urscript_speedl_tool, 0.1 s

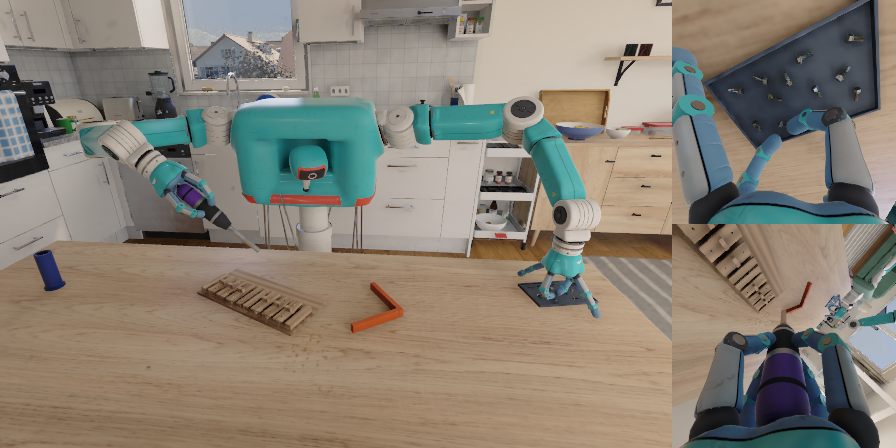R -295 281 752, 73 67 -9, 64 -73 -26, 29, tips 0 -21 123, 21 0 122, 0 21 122, -22 0 123. L 520 520 737, 0 100 0, 90 0 44, 13, tips 0 13 111, 96 0 108, 0 -13 111, -96 0 108. Base. Camera 535, -1 40 92, 100 2 0

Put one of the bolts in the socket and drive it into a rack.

speedl(in_tool([0.000, 0.000, 0.000, 0.00, 0.00, 0.00]), a=5) # right
rq_move(226) # right
set_thumb([0.000, 0.000, 0.000]) # right
set_index([0.000, 0.000, 0.000]) # right
set_middle([0.000, 0.000, 0.000]) # right
set_ring([0.010, 0.000, -0.010]) # right
speedl(in_tool([0.001, 0.000, 0.029, -0.01, 0.02, 0.03]), a=5) # left
rq_move(228) # left
set_thumb([0.000, 0.000, 0.000]) # left
set_index([0.000, 0.000, 0.000]) # left
set_middle([0.000, 0.000, 0.000]) # left
set_ring([0.000, 0.000, 0.000]) # left
set_base([0.000, 0.000, 0.00])
